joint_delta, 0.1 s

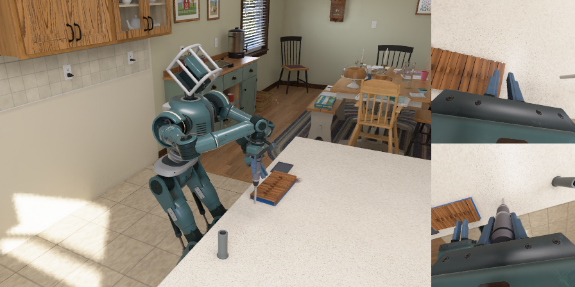R joints 98 41 -82 90 -83 103 54, 494 -207 273, -1 1 -100, -7 -100 -1, 32. L joints 70 13 -81 109 36 -99 -95, 461 -24 152, 58 -2 -81, -4 -100 -1, 18. Torso joints 360. Base. Camera 1035 -1514 985, -45 80 -39, 87 49 0

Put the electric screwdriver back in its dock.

R505571509518502520448468 L501499501502501497502500 B500500500
